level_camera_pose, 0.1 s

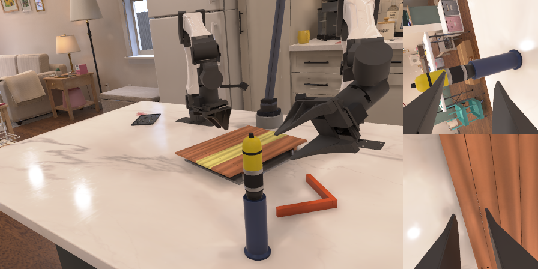R 35 336 1051, 1 100 -2, 62 -2 -79, 33. L 140 242 608, -82 45 -36, 49 87 -2, 56. Camera 411, -3 32 95, 100 10 0
R509584513501600498562498421033 L535560402418545464549587498056

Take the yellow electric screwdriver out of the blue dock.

L532564399421542456555581479056
